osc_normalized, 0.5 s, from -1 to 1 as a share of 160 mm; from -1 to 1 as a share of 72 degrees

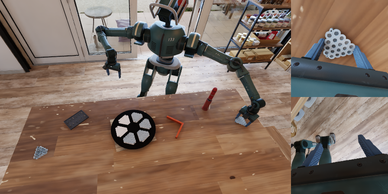R 341 -320 122, 0 0 -100, 5 -100 0, 92. L 309 732 13, 0 0 -100, 58 81 0, 74. Base. Camera 1175 250 983, -62 -21 -75, -36 93 4

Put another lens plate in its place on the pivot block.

[0.000, 0.000, 0.000, 0.000, 0.000, 0.000, -0.67, 0.001, -0.001, 0.080, 0.000, 0.000, 0.000, -0.25, 0.000, 0.000, 0.000]
